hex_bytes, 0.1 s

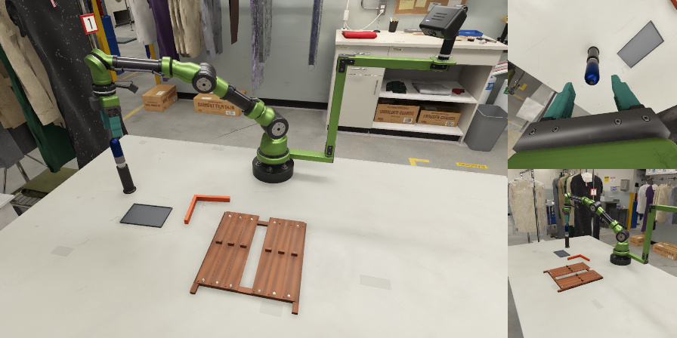R -482 431 889, -9 100 -2, 67 4 -74, 66. Camera 691, -1 56 83, 100 2 0

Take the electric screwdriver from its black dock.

80780282F8008008004CD
